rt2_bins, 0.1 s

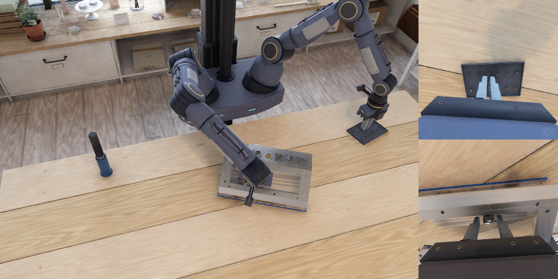R 542 -64 56, -44 23 -87, -47 -88 0, 38. L 392 488 30, 0 0 -100, -15 99 0, 6. Base. Camera 1204 -411 1092, -64 17 -75, 27 96 -1

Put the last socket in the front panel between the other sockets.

0 126 130 123 128 128 128 166 128 128 128 128 128 128 237 128 128 128
